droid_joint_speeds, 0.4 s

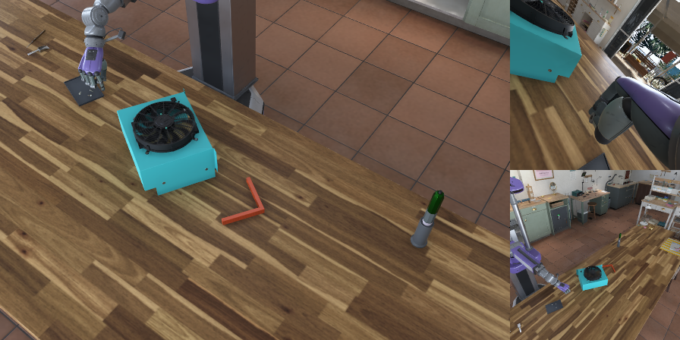R joints -8 79 22 27 -40 -34, 646 157 111, 8 13 -99, 88 46 13, 0, tips 21 44 81, 18 50 119, 6 36 86, -9 31 78, -20 32 71. Torso joints 650. Base. Camera 1449 1380 1344, -51 -37 -77, -59 81 0

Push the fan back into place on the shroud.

[-0.15, 0.04, 0.018, 0.74, -0.13, -0.86, 1.00, 0.000, 0.000, 0.000, 0.000, 0.000, 0.000, 0.000, 0.000, 0.000, 0.000, 0.000, 0.000, 0.000, 0.000, 0.000, 0.000, 0.000, 0.000, 0.000]
